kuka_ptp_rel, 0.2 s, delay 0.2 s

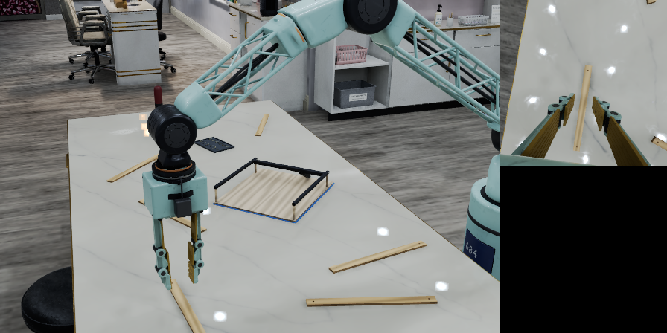R joints -5 52 72 0 56 88, 982 80 81, 1 0 -100, -99 -13 -1, 48. Torso joints 7. Base. Camera 1134 1190 786, -25 -89 -38, -96 28 -1

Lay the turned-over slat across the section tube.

PTP_REL {A1 -0.69, A2 0.12, A3 0.21, A4 -0.02, A5 -0.33, A6 0.70}
